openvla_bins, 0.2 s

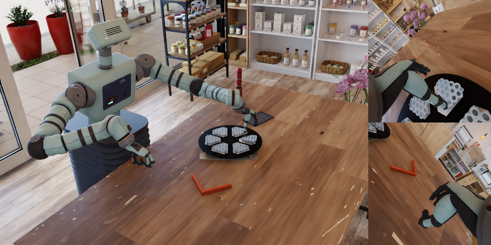R -159 176 1486, 7 88 47, 89 16 -42, 18, tips 14 18 91, 14 60 92, 5 36 62. L 321 22 1814, 13 93 35, -71 33 -62, 80, tips 13 7 104, 17 -85 105, 4 -85 105. Base. Camera 1007, -7 -87 -48

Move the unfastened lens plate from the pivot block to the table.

128 130 126 129 128 128 57 128 128 128 128 128 128 128 128 128 128 129 126 129 128 128 252 128 128 128 128 128 128 128 128 128 128 128 128
